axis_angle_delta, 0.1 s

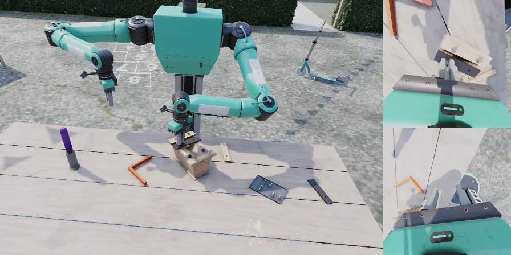R 361 -344 1013, 0 1 -100, -87 -50 0, 46. L 483 5 899, -1 0 -100, -80 60 0, 9. Base. Camera 1412 95 1659, -81 -4 -59, -7 100 4

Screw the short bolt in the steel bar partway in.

right position: 0.0 0.0 0.0
left position: 0.1 0.0 -0.2; rotation: 0.00 0.00 -1.00 22.9; gripper: 0.7
base: 0.0 0.0 0.0
